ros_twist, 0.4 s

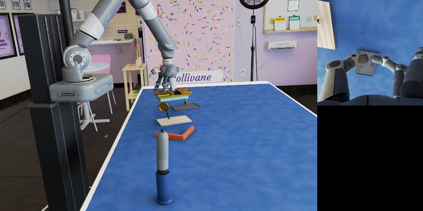R 399 355 90, -1 -4 -100, -60 80 -3, 8, tips 0 -17 158, 30 124 157, 0 14 160, -30 123 159. Base. Camera 780 -1210 504, -26 92 -28, 96 26 -6

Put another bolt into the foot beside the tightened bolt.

twist: {linear: {x: 0.093, y: 0.079, z: -0.095}, angular: {x: 0.11, y: 0.04, z: 0.52}}
gripper: {position: 0.008}
thumb: {thumb_x: 0.000, thumb_y: 0.000, thumb_z: 0.000}
index: {index_x: 0.000, index_y: 0.000, index_z: 0.000}
middle: {middle_x: 0.000, middle_y: 0.000, middle_z: 0.000}
ring: {ring_x: 0.000, ring_y: 0.000, ring_z: 0.000}
cmd_vel: {linear: {x: 0.000, y: 0.000}, angular: {z: 0.000}}
